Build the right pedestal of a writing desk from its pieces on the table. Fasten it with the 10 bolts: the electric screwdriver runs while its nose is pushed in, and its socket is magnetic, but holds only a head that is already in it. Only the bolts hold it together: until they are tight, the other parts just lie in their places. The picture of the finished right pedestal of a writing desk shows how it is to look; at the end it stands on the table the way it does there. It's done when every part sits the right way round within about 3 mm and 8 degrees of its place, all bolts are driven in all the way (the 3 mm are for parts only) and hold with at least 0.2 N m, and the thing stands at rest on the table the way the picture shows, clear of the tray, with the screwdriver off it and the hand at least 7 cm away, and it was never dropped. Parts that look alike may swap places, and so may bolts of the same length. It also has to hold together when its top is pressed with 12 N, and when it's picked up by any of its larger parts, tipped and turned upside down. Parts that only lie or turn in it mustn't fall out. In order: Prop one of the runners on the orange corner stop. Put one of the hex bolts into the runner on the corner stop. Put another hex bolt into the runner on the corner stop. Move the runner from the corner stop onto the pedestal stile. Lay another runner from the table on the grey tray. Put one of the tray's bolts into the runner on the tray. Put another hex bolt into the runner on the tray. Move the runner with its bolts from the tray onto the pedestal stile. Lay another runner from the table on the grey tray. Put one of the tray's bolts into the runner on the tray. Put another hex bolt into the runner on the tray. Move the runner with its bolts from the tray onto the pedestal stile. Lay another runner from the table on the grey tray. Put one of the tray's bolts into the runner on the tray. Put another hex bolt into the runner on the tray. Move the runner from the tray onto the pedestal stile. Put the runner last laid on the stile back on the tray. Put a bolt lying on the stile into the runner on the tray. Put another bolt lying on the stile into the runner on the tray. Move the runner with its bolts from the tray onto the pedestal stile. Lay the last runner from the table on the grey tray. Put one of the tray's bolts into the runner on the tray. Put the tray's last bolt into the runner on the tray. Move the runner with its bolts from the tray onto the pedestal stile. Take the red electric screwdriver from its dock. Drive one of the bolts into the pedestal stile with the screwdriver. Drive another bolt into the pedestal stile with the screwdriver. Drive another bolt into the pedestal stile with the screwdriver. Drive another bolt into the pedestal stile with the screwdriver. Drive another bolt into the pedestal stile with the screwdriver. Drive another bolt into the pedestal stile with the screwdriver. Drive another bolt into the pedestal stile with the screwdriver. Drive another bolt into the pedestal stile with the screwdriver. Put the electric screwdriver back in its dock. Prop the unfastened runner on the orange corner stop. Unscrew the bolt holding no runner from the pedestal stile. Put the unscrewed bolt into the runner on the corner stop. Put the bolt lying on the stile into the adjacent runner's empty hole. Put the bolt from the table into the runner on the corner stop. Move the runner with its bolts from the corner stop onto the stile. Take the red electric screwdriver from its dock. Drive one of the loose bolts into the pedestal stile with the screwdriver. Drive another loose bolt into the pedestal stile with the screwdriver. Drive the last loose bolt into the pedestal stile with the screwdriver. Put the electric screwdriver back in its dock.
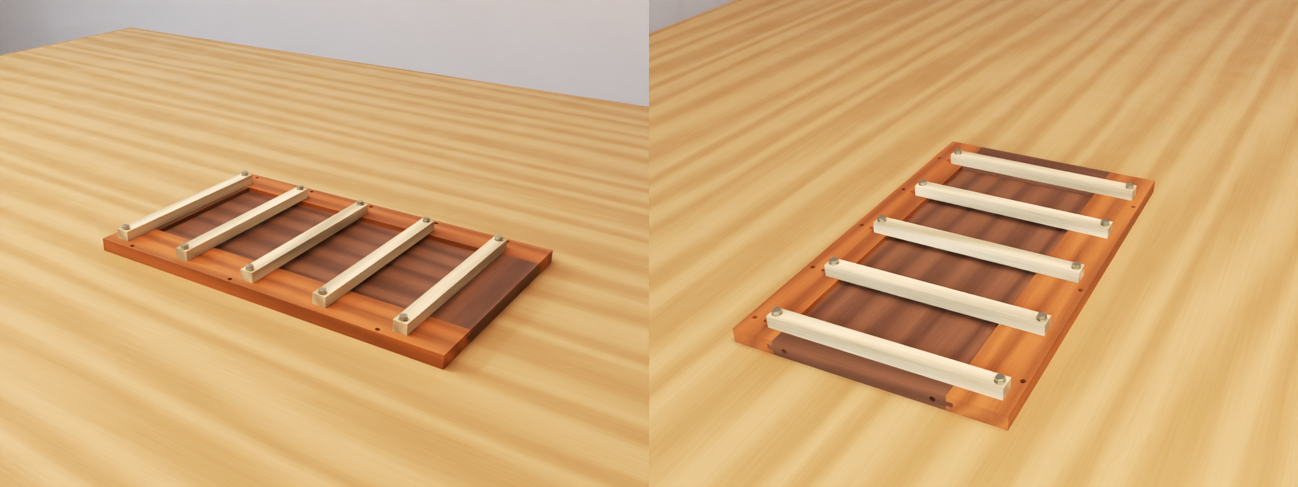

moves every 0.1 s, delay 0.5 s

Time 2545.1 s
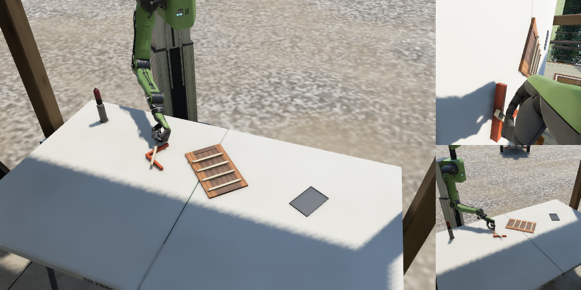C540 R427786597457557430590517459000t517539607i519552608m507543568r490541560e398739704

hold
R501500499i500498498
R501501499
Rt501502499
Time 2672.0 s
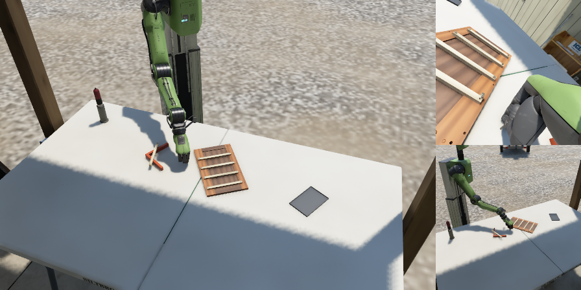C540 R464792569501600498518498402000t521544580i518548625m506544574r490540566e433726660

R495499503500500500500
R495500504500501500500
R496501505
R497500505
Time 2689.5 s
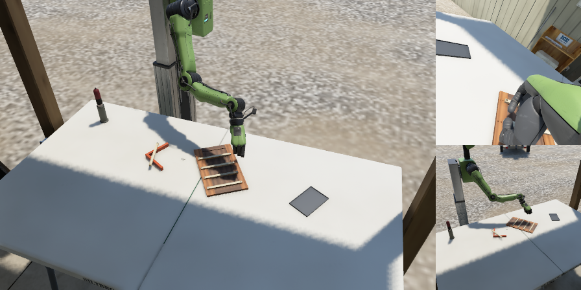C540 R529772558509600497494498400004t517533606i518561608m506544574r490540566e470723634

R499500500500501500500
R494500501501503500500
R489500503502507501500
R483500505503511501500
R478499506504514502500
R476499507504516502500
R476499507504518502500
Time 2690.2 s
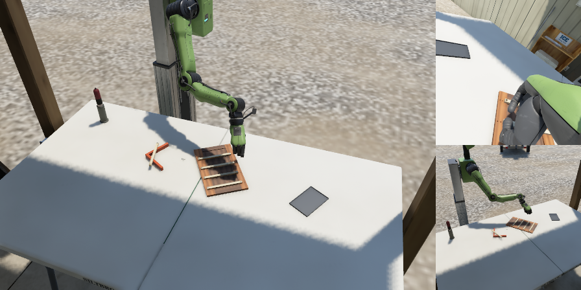C540 R528772558509600497492498400004t517533606i518561608m506544574r490540566e469723634

R475500507504518503500
R475500506503518503500
R475500506503518503500
R476500506502518503500
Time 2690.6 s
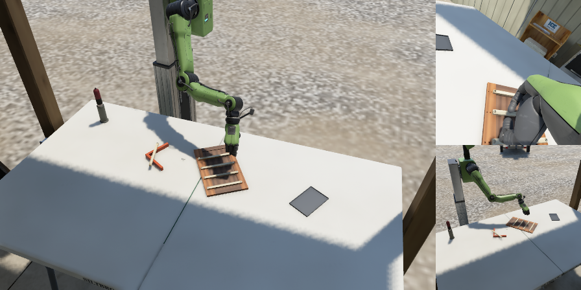C540 R519772560507600501473503404004t517533606i518561608m506544574r490540566e465723633

R476500507501518503500
R475500507501518504500
R475500507501518504500
R475500507500518504500
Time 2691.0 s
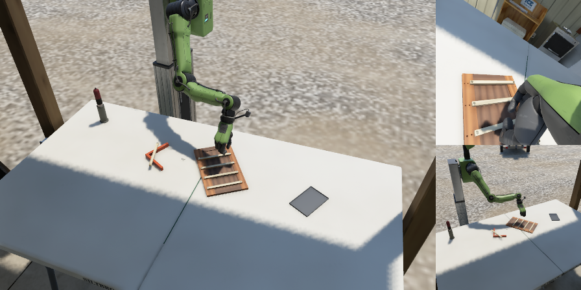C540 R508772564505600504447506415004t517533606i518561608m506544574r490540566e463723632

R475501507499518504500
R475503508498518505500
R474508508498517505500
R474513507497516504500
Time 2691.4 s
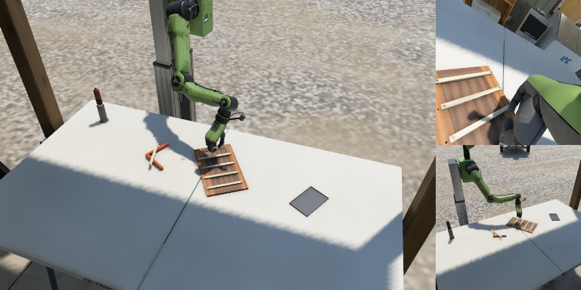C540 R499772566501600505428504431004t517533606i518561608m506544574r490540566e460722632

R477521506497514503500
R482527506497510501500
R490526503498504499500
R497519501499499498500
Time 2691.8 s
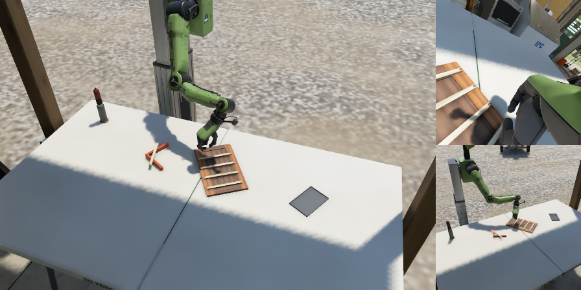C540 R486774570496600503411497455004t517533606i518561608m506544574r490540566e457722632

R500510500
R500503500
hold
hold
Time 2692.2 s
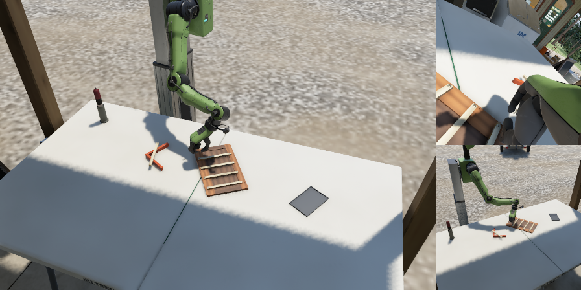C540 R478784572494600499405494469004t517533606i518561608m506544574r490540566e455724634

hold
hold
hold
hold
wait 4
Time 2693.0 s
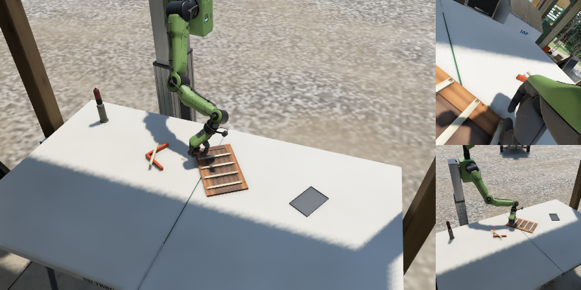C540 R478787572495600499405495468004t517533606i518561608m506544574r490540566e455725635

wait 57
R500502500
R500504500
R500506500500500499500
R500506500
R500506501
R500506501500500499500
R500506500
R500505500
R501504500
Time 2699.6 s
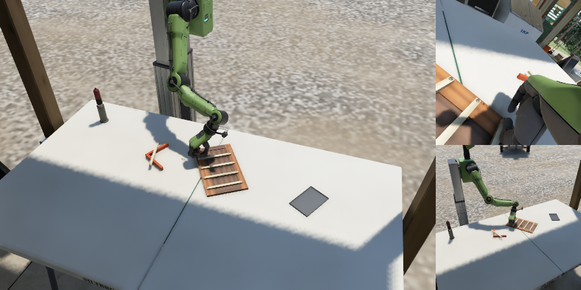C540 R478789572496600499405496468004t517533606i518561608m506544574r490540566e456725635

R501503501
R500501501500500500500
R500500500
hold
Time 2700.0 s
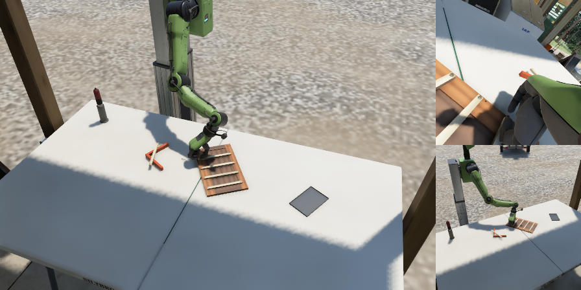C540 R478791572497600499405497468004t517533606i518561608m506544574r490540566e456725636

hold
hold
hold
hold
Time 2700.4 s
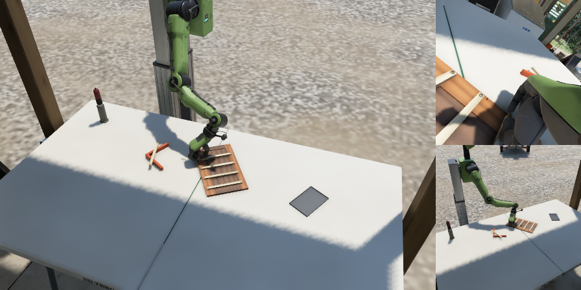C540 R478792572497600499405497468004t517533606i518561608m506544574r490540566e457726636

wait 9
Rt500504500i500496500
Rt500505500i500495500
Ri501495500
Rt500497500i501494500
Ri501495500
Rt500499499i500498498m500500499r500500499
Rt500502498i500498497m500500497r500500497
hold
Rt501503499i501497499m500500497r500500497
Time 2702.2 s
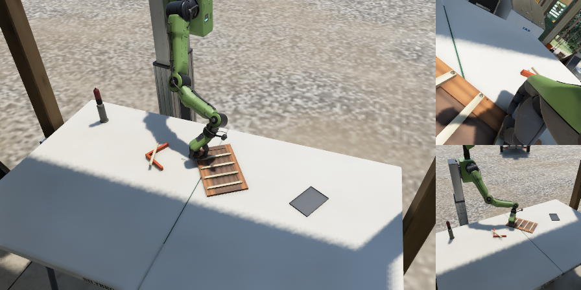C540 R478792572497600499405497468000t517537607i519557608m506544574r490540566e457725636

Rm500500497r500500497
Rm500500497
Rt500502500m500500497r500501498
Rm500500497r500501498
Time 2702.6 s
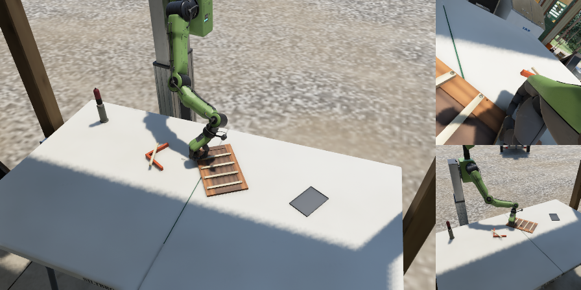C540 R478792572497600499405497468000t517535605i519554607m506544573r490540564e457725636

hold
Rr500501499
R500499501
hold
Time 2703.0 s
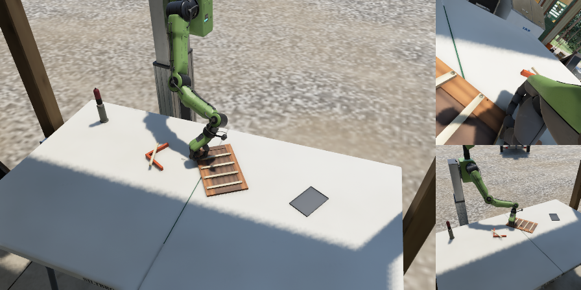C540 R478792572497600499405497468000t518536605i520554608m506544569r490540561e457725636

R500499501i500497498
R500499501
R499498501
Ri500497499
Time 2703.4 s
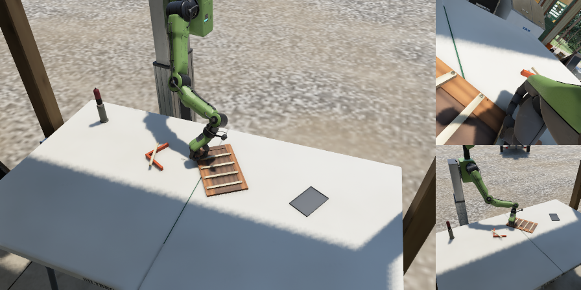C540 R478792572497600499405497468000t518537606i520554608m506544566r490542559e457725636

R500499500
hold
Rt500502499
hold
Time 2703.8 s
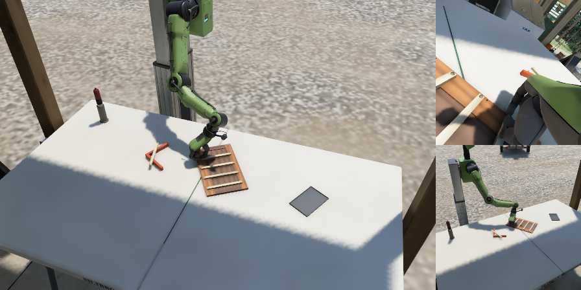C540 R478792572497600499405497468000t518537606i519553607m506544566r490542559e456725636

hold
hold
hold
hold
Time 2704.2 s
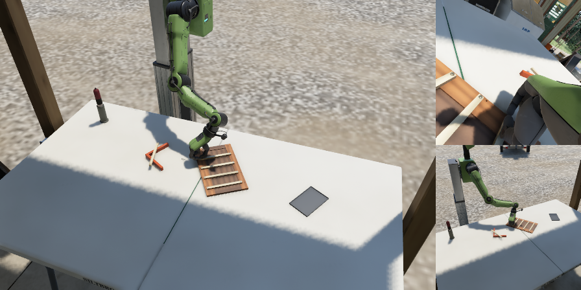C540 R478791572497600499405497468000t518537606i519553607m506544566r490542559e456725636

hold
hold
hold
hold
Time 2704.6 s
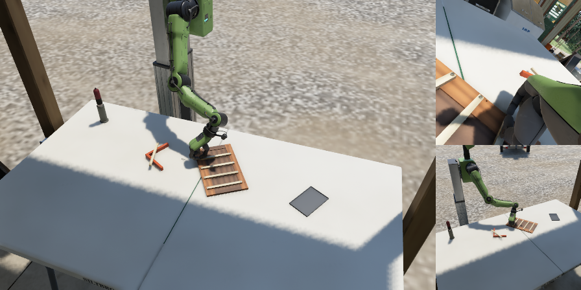C540 R478791572497600499405497468000t518538605i519553607m506544566r490542559e456725636

hold
hold
hold
hold
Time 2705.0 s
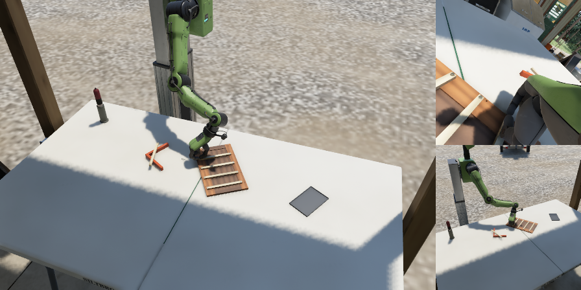C540 R478791572497600499405497468000t518538605i519553607m506544566r490542559e456725636

hold
Rt500501500
hold
hold
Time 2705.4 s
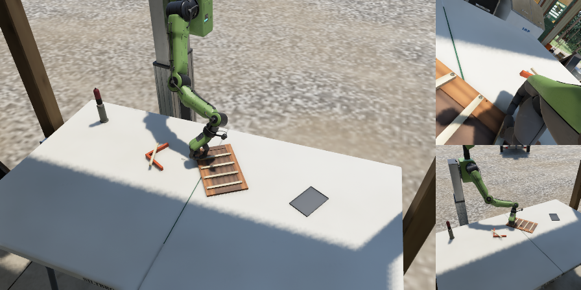C540 R478791572497600499405497468000t518538605i519553607m506544566r490542559e457725635

hold
hold
hold
hold
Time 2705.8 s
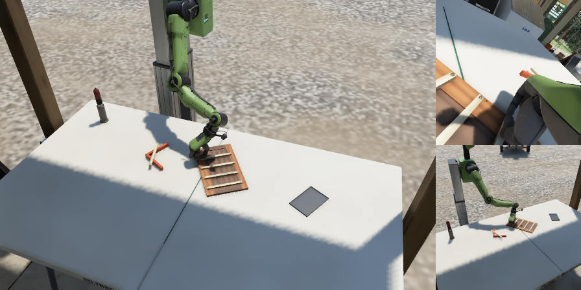C540 R478791572497600499405497468000t518538605i519553607m506544566r490542559e457725635

hold
hold
hold
hold
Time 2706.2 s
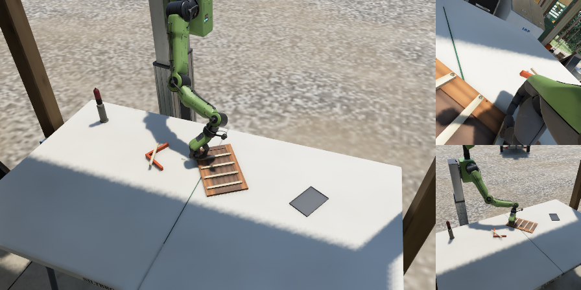C540 R478791572497600499405497468000t518538605i519553607m506544566r490542559e457725635

hold
hold
hold
hold
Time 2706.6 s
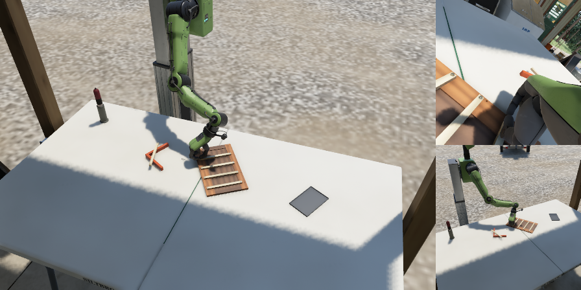C540 R478791572497600499405497468000t518538605i519553607m506544566r490542559e457725635

hold
hold
hold
hold
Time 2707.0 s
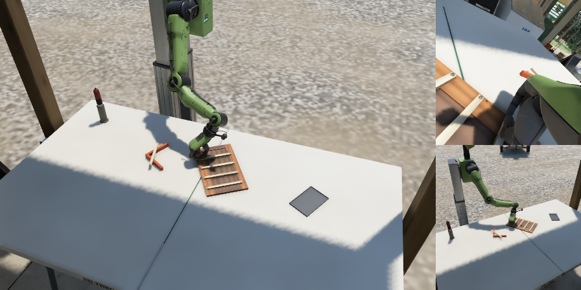C540 R478791572497600499405497468000t518538605i519553607m506544566r490542559e457725635

hold
hold
hold
hold
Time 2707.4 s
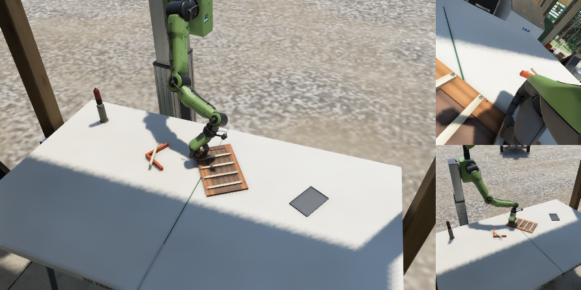C540 R478791572497600499405497468000t518538605i519553607m506544566r490542559e457725635

hold
hold
hold
hold
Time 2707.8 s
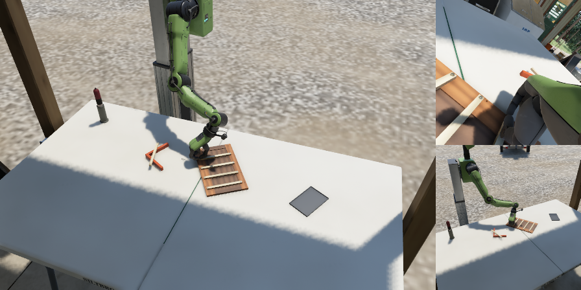C540 R478791572497600499405497468000t518538605i519553607m506544566r490542559e457725635

hold
hold
hold
hold
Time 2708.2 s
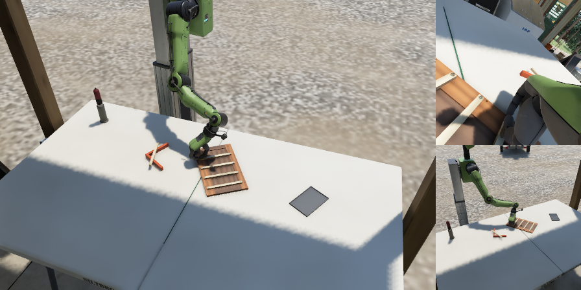C540 R478791572497600499405497468000t518538605i519553607m506544566r490542559e457725635

hold
hold
hold
hold
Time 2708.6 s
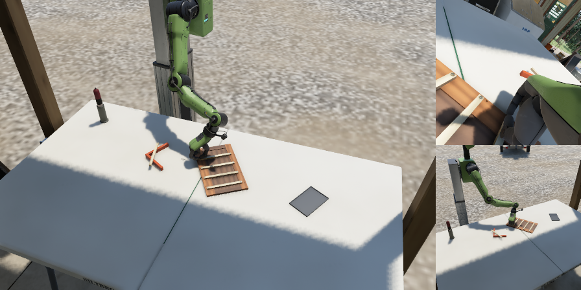C540 R478791572497600499405497468000t518538605i519553607m506544566r490542559e457725635

hold
hold
hold
hold
